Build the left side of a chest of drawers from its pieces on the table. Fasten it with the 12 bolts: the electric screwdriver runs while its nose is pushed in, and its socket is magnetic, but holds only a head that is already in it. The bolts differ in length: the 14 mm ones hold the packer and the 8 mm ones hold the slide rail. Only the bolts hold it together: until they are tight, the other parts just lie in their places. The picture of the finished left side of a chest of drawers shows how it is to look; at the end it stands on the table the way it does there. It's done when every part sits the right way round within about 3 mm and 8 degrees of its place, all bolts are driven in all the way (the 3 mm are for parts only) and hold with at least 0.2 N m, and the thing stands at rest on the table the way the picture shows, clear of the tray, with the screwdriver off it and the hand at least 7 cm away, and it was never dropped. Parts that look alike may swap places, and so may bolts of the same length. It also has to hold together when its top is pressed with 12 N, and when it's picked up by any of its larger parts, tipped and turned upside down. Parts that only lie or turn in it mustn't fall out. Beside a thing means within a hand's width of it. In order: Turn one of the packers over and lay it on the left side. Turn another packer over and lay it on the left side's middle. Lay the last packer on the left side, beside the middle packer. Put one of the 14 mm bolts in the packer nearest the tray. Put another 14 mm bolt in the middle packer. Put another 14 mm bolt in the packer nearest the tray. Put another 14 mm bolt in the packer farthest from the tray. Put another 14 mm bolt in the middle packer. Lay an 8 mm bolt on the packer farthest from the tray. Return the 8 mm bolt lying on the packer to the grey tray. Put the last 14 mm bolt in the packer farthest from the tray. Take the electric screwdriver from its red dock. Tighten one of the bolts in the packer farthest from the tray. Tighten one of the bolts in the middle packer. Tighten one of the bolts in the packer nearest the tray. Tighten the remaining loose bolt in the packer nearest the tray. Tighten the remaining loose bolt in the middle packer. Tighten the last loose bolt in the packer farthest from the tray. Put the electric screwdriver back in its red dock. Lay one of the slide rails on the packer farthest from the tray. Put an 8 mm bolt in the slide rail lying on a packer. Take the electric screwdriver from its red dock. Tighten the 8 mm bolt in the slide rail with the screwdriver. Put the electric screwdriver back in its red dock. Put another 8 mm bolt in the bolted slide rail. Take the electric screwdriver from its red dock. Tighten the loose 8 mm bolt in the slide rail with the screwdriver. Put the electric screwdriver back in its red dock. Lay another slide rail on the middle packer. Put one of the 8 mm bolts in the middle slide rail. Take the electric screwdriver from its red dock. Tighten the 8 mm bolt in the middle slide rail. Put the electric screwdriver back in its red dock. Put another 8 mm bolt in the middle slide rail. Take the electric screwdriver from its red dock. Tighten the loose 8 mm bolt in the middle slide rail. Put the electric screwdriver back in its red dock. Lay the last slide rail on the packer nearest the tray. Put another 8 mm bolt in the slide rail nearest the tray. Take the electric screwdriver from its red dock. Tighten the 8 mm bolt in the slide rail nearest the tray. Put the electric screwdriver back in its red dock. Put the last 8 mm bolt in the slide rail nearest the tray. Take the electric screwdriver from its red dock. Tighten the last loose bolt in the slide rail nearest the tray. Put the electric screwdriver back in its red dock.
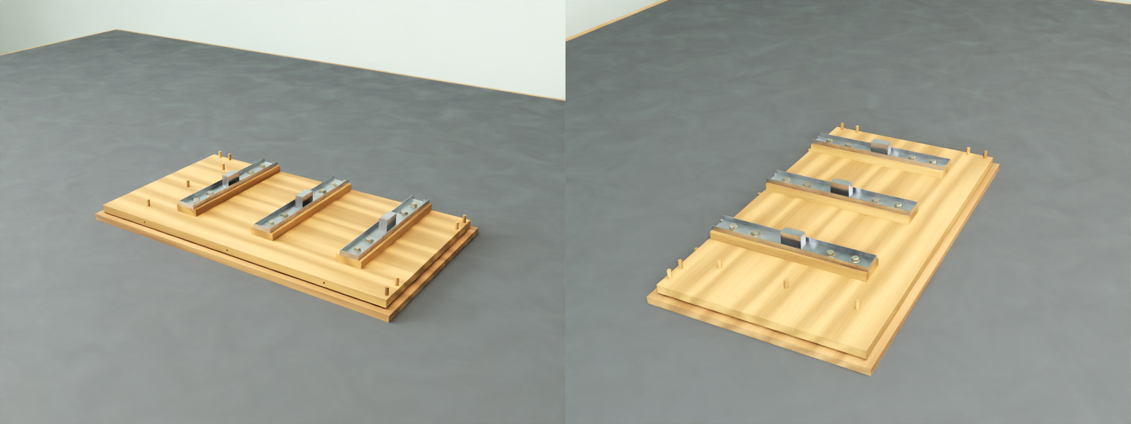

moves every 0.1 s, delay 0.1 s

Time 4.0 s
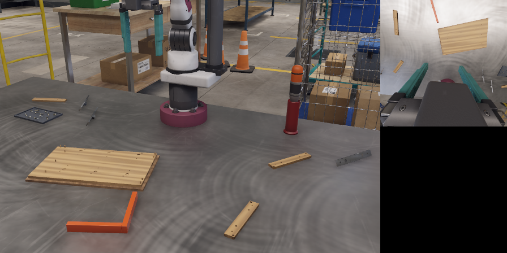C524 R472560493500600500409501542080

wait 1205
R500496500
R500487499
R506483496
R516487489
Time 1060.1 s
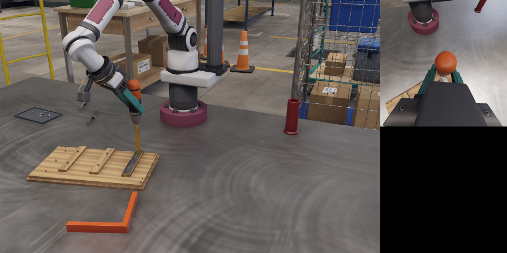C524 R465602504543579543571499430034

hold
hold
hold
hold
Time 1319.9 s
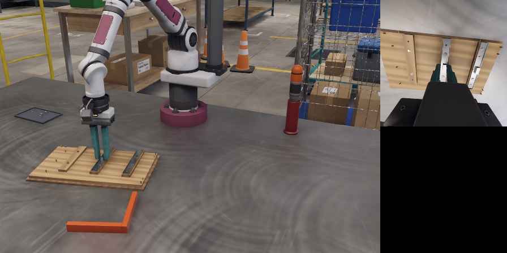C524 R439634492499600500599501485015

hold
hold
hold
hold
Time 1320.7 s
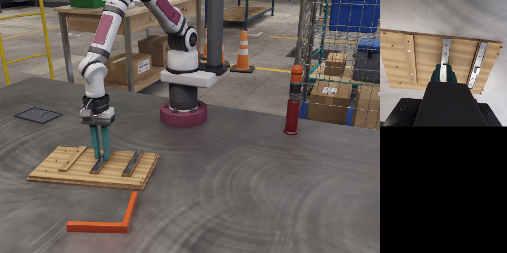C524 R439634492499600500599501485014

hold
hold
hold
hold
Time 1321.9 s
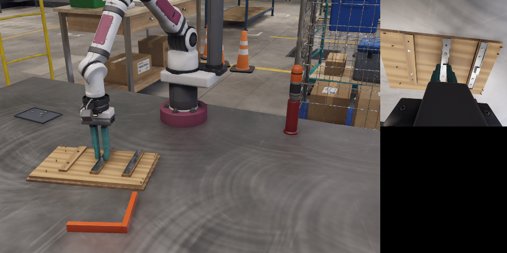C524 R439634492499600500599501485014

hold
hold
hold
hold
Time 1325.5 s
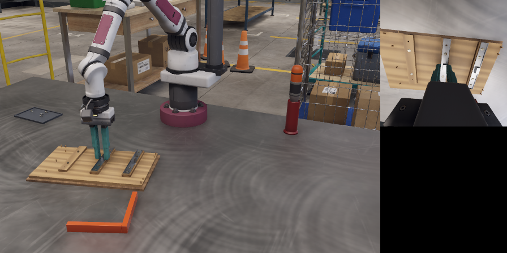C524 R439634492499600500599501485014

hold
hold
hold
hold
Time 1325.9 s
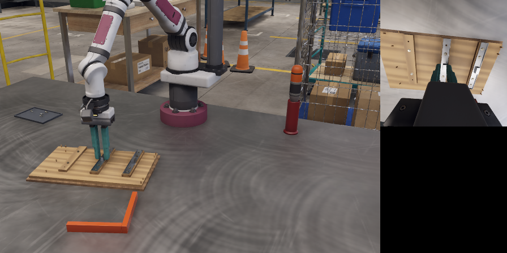C524 R439634492499600500599501485014

hold
hold
hold
hold
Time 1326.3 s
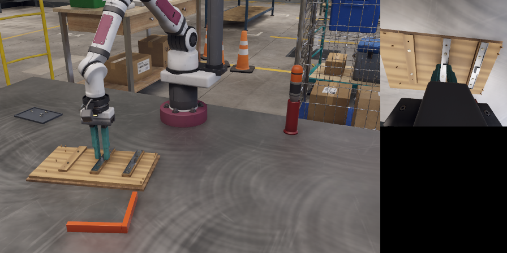C524 R439634492499600500599501485014

hold
hold
hold
hold
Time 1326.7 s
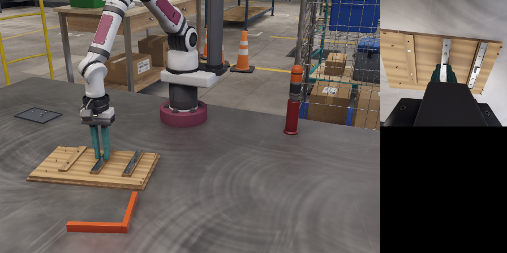C524 R439634492499600500599501485014

hold
hold
hold
hold
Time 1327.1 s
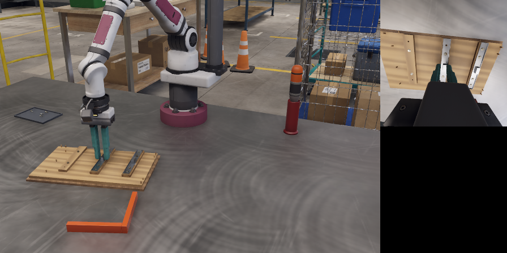C524 R439634492499600500599501485014

hold
hold
hold
hold
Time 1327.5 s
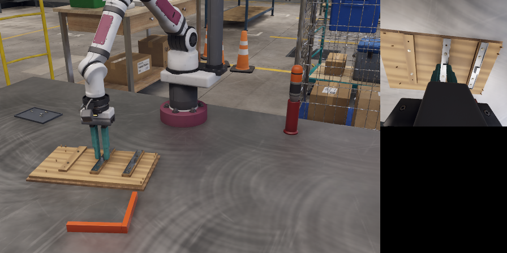C524 R439634492499600500599501485014

hold
hold
hold
hold
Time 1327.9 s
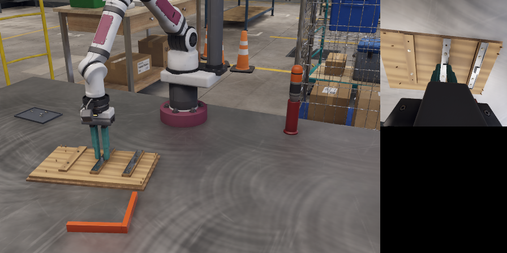C524 R439634492499600500599501485014

hold
hold
hold
hold
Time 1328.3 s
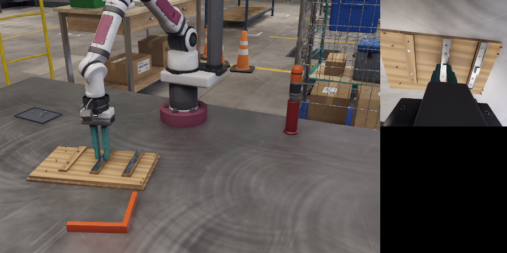C524 R439634492499600500599501485014

hold
hold
hold
hold
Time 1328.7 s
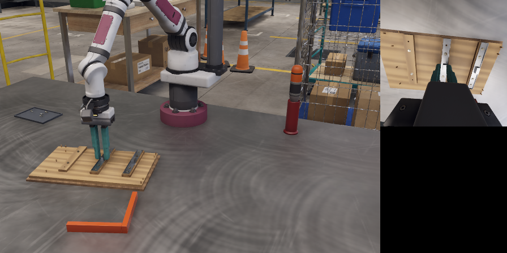C524 R439634492499600500599501485014

hold
hold
hold
hold
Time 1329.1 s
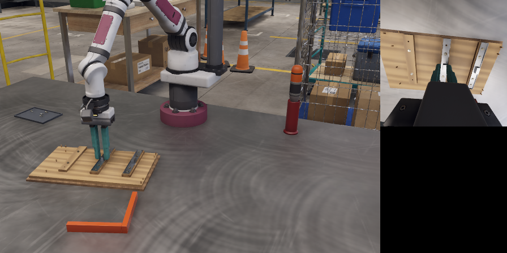C524 R439634492499600500599501485014

hold
hold
hold
hold
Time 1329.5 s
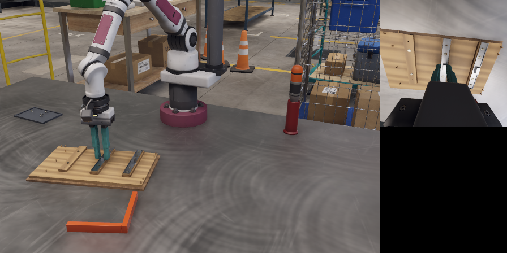C524 R439634492499600500599501485014

hold
hold
hold
hold
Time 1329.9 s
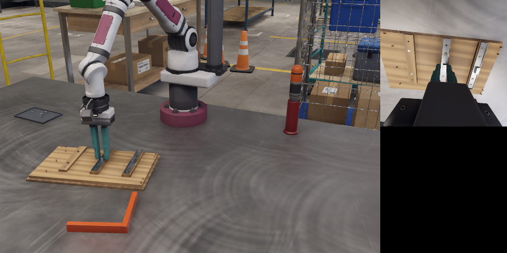C524 R439634492499600500599501485014

hold
hold
hold
hold
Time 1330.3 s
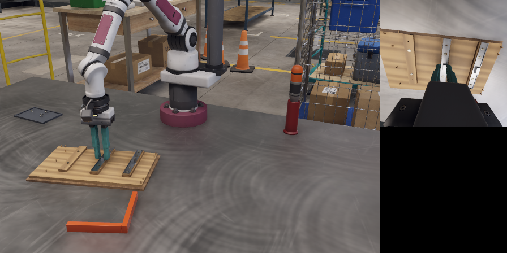C524 R439634492499600500599501485014

hold
hold
hold
hold
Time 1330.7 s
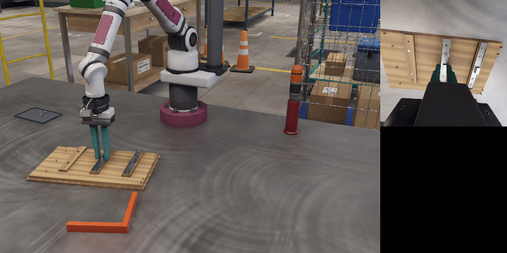C524 R439634492499600500599501485014

hold
hold
hold
hold
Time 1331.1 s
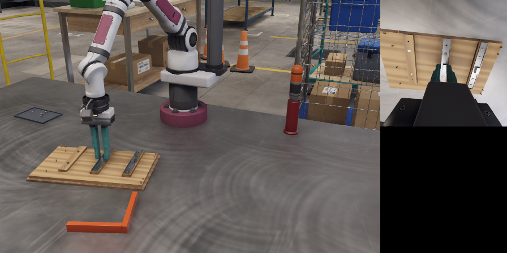C524 R439634492499600500599501485014

hold
hold
hold
hold
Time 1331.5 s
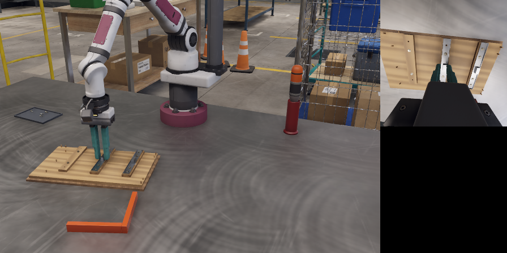C524 R439634492499600500599501485014

hold
hold
hold
hold
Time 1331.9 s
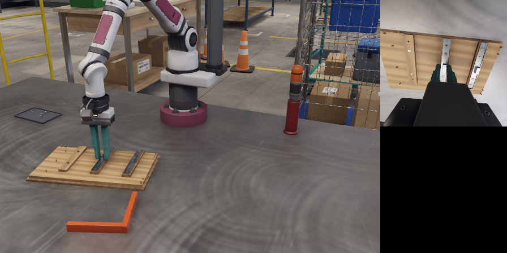C524 R439634492499600500599501485014

hold
hold
hold
hold
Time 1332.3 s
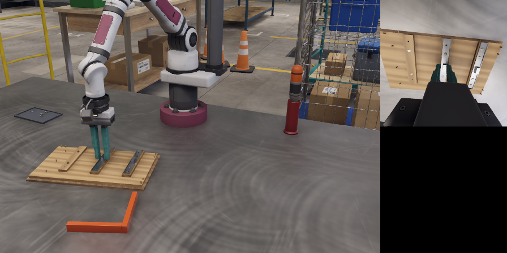C524 R439634492499600500599501485014

hold
hold
hold
hold
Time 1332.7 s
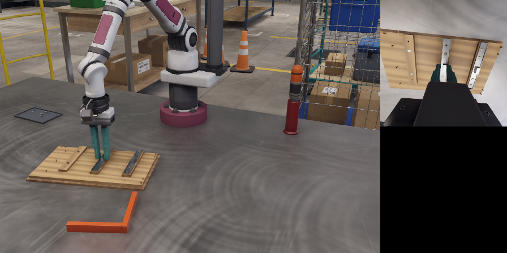C524 R439634492499600500599501485014

hold
hold
hold
hold
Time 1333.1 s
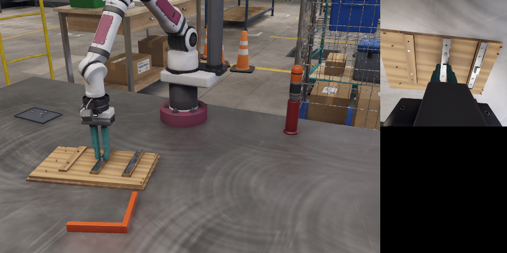C524 R439634492499600500599501485014

hold
hold
hold
hold
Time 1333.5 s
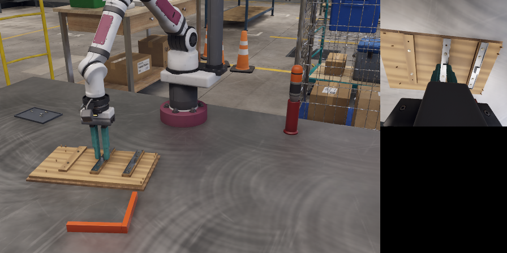C524 R439634492499600500599501485014

hold
hold
hold
hold
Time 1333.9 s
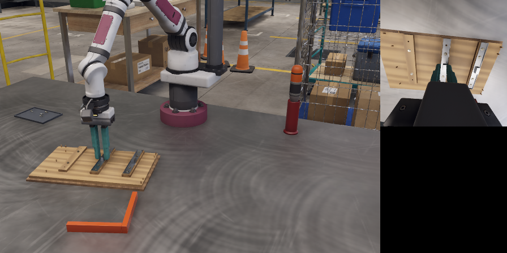C524 R439634492499600500599501485014

hold
hold
hold
hold
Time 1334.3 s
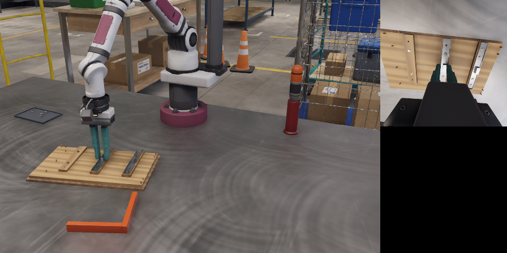C524 R439634492499600500599501485014

hold
hold
hold
hold
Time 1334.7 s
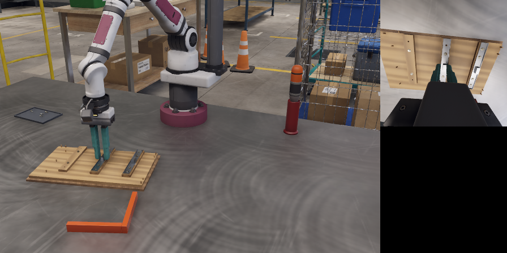C524 R439634492499600500599501485014

hold
hold
hold
hold
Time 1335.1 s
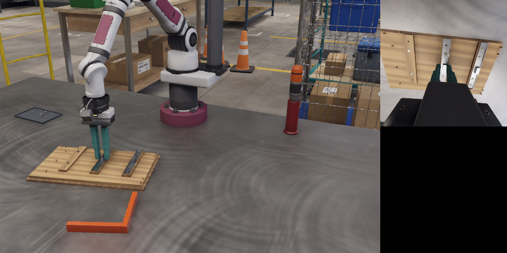C524 R439634492499600500599501485014

hold
hold
hold
hold
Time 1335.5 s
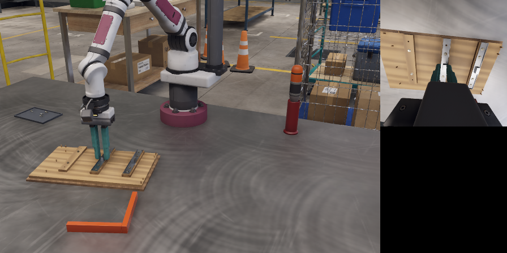C524 R439634492499600500599501485014

hold
hold
hold
hold
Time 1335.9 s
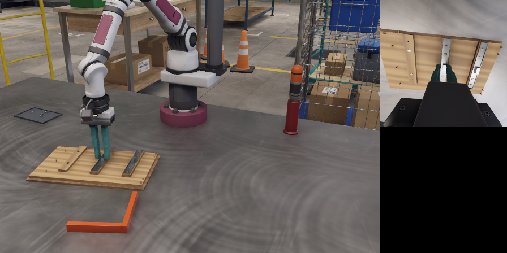C524 R439634492499600500599501485014

hold
hold
hold
hold
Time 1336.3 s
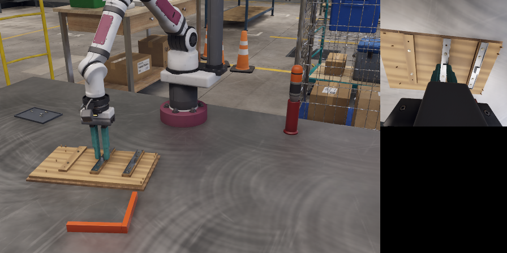C524 R439634492499600500599501485014

hold
hold
hold
hold
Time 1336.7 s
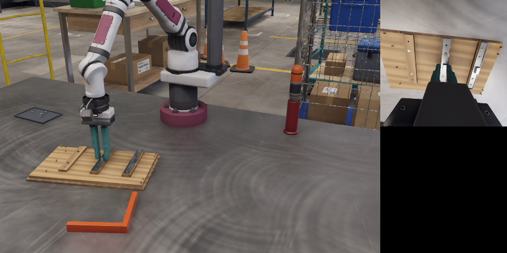C524 R439634492499600500599501485014

hold
hold
hold
hold
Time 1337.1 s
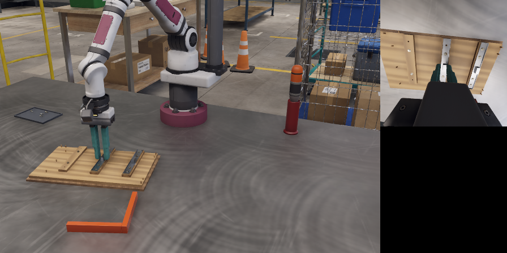C524 R439634492499600500599501485014

hold
hold
hold
hold
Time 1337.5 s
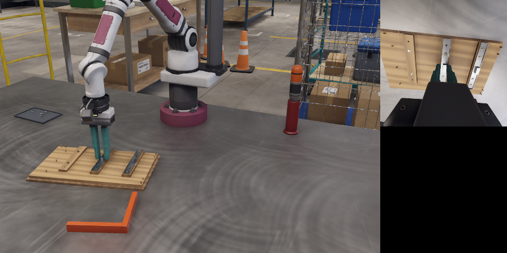C524 R439634492499600500599501485014

hold
hold
hold
hold
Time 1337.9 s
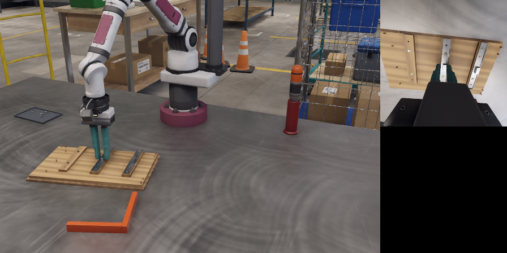C524 R439634492499600500599501485014

hold
hold
hold
hold
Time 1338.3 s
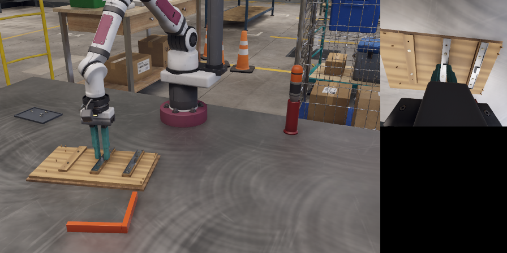C524 R439634492499600500599501485014

hold
hold
hold
hold
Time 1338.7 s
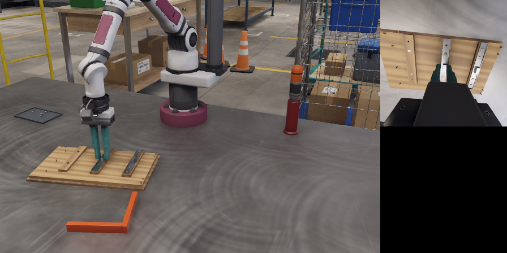C524 R439634492499600500599501485014

hold
hold
hold
hold
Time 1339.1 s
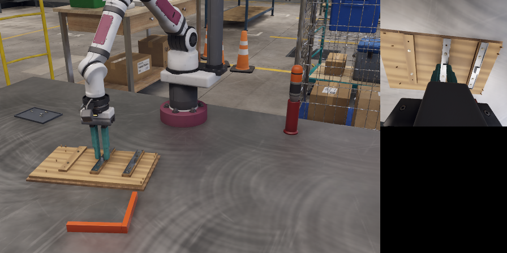C524 R439634492499600500599501485014

hold
hold
hold
hold
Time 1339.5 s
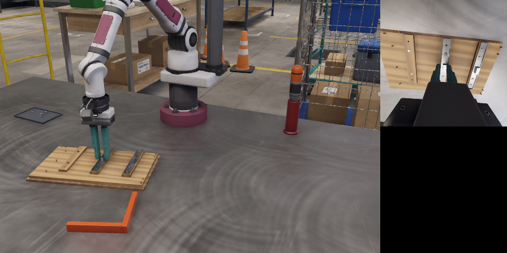C524 R439634492499600500599501485014

hold
hold
hold
hold
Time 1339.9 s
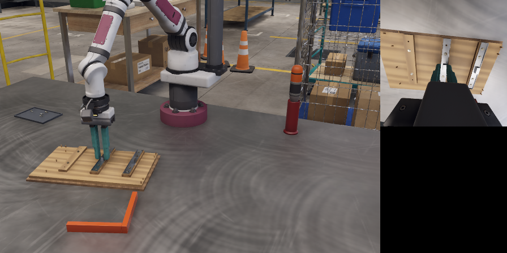C524 R439634492499600500599501485014

hold
hold
hold
hold
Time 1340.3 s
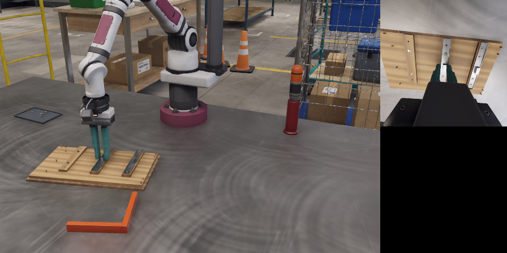C524 R439634492499600500599501485014

hold
hold
hold
hold
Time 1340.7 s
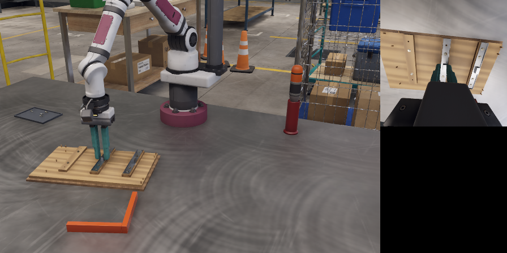C524 R439634492499600500599501485014

hold
hold
hold
hold
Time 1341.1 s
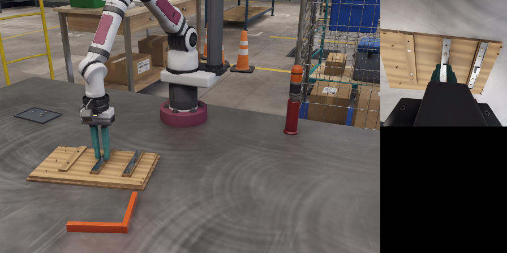C524 R439634492499600500599501485014

hold
hold
hold
hold
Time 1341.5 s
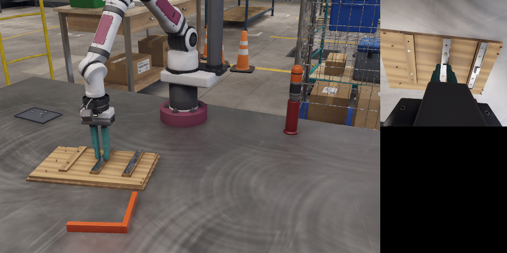C524 R439634492499600500599501485014

hold
hold
hold
hold
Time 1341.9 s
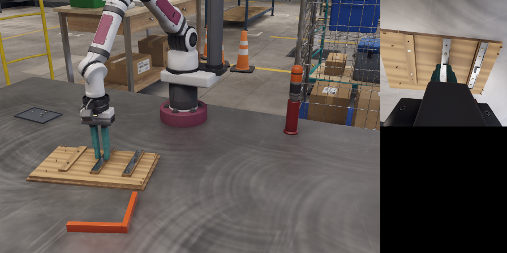C524 R439634492499600500599501485014

hold
hold
hold
hold
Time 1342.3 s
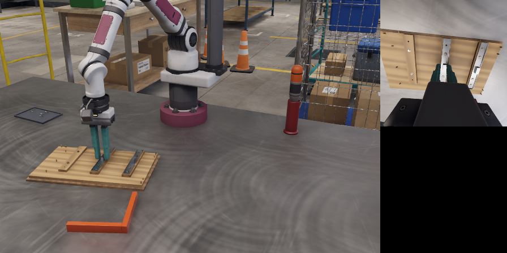C524 R439634492499600500599501485014

hold
hold
hold
hold
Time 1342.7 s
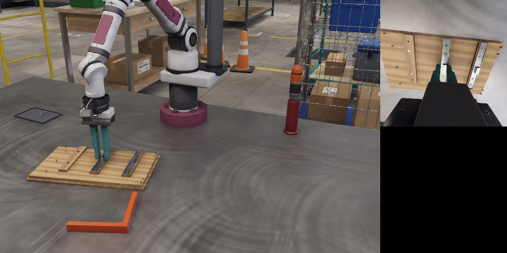C524 R439634492499600500599501485014

hold
hold
hold
hold
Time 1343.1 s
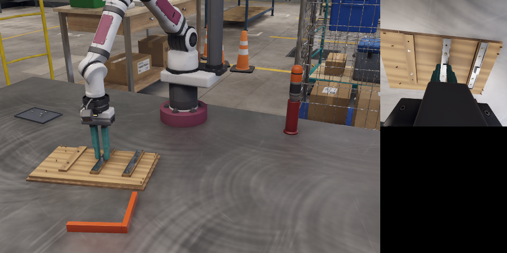C524 R439634492499600500599501485014

hold
hold
hold
hold
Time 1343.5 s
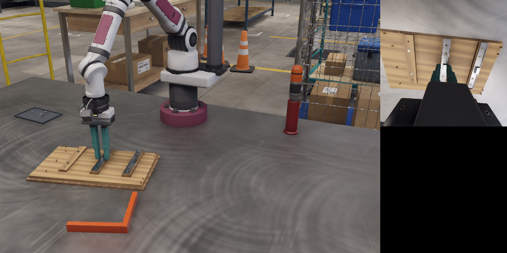C524 R439634492499600500599501485014

hold
hold
hold
hold
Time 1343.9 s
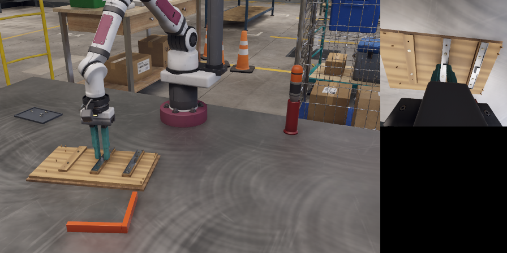C524 R439634492499600500599501485014

hold
hold
hold
hold
